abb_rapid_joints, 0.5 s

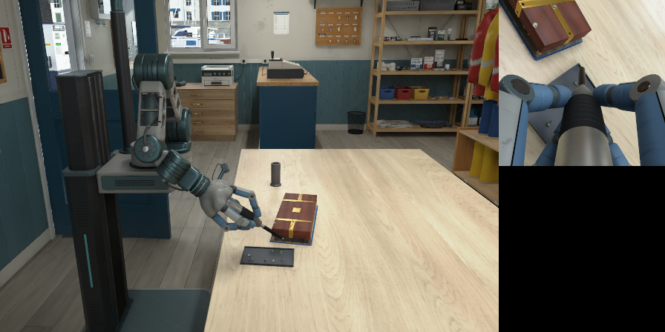R joints 48 44 37 126 -52 17 7, 420 -395 871, 76 10 -64, 14 -99 1, 25, tips 0 -27 155, 29 0 156, 0 16 156, -16 0 156. Torso joints 578. Base. Camera 431 -1495 1374, -1 95 -30, 100 1 -1
MoveAbsJ [48.1,43.6,37.5,126.1,-52.3,17.4,6.5], vmax, fine, tool0;
g_MoveTo 24.7;
Set_thumb [0.0,-27.3,155.5];
Set_index [28.8,0.0,156.2];
Set_middle [0.0,16.4,156.5];
Set_ring [-15.5,0.0,156.4];
Set_torso [578.1];
Set_base [0.0,0.0,0.0];

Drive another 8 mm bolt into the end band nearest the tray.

MoveAbsJ [26.8,30.3,16.1,111.9,-18.3,42.1,39.0], vmax, fine, tool0;
g_MoveTo 10.2;
Set_thumb [1.0,-0.3,140.5];
Set_index [-15.0,-10.0,126.2];
Set_middle [9.0,-12.5,136.5];
Set_ring [10.5,-11.0,138.4];
Set_base [-0.1,0.0,0.0];
